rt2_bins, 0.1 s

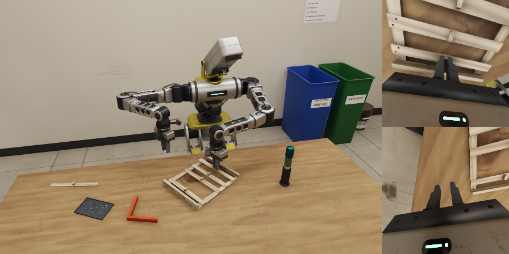R 329 -329 121, 0 1 -100, 84 55 1, 24. L 420 -85 35, 0 -1 -100, -84 -54 0, 7. Base. Camera 1522 -379 931, -86 13 -50, 17 98 -4

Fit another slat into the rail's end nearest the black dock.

0 128 128 128 128 128 128 200 129 127 126 130 128 128 254 128 128 128
